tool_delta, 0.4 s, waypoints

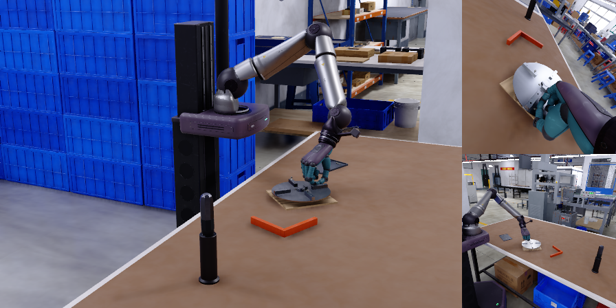R 269 662 1834, 5 99 -9, -84 -1 -55, 0, tips 17 40 107, 19 53 108, 6 43 74, -10 40 66, -21 39 59. Base. Camera 682, 0 29 96, 100 1 0

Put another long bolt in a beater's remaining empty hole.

R501500491500500501500t500500499i500498498m500500497r500500497l500500498 B500500500
